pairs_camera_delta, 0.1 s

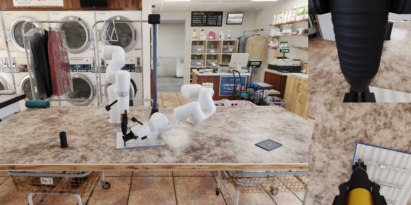R -183 102 1262, 0 96 27, -36 -25 90, 35. L -170 219 1298, -89 39 -25, -36 -25 90, 10. Camera 627, 0 -96 -27

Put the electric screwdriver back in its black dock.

R: rotation rx=-0.1 ry=+0.0 rz=+0.0 grip=-35 | L: position x=+0 y=+0 z=+0 rotation rx=+0.1 ry=+0.0 rz=+0.0 grip=-10
